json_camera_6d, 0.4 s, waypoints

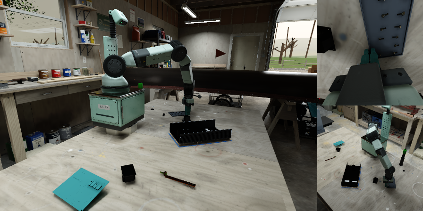R 222 62 1326, -1 97 26, -31 -25 92, 7. Camera 418, 1 -97 -26
{"arm": {"position": [0.222, 0.062, 1.326], "rotation": [-0.952, 0.071, -0.298, -0.306, -0.248, 0.919], "gripper": 0.007}}

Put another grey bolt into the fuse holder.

{"arm": {"position": [0.219, 0.044, 1.323], "rotation": [-0.952, 0.070, -0.298, -0.306, -0.248, 0.919], "gripper": 0.012}}
